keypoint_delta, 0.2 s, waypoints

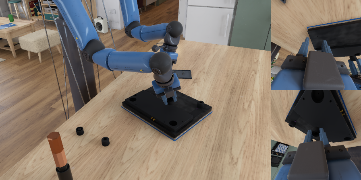R 120 536 794, 22 90 38, -95 28 -13, 28. L 119 546 1030, -21 97 -12, 36 -3 -93, 46. Base. Camera 638, -2 52 85, 100 4 0

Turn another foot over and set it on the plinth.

R520494481445531448495509453 L486498491538508519534504517 B500500500
